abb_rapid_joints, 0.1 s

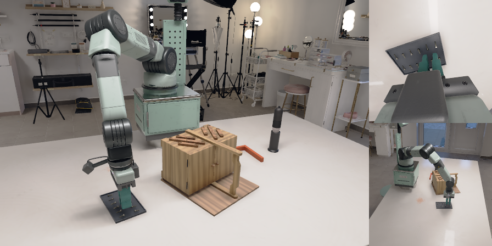R joints 47 64 25 91 -38 35 -96, 456 -277 35, 0 4 -100, 100 8 1, 13. Camera 1160 -374 549, -87 35 -35, 37 93 2
MoveAbsJ [46.6,64.3,25.4,91.0,-38.1,34.6,-96.0], vmax, fine, tool0;
g_MoveTo 13.0;

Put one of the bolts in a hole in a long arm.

MoveAbsJ [46.6,64.4,25.3,91.0,-38.1,34.6,-96.0], vmax, fine, tool0;
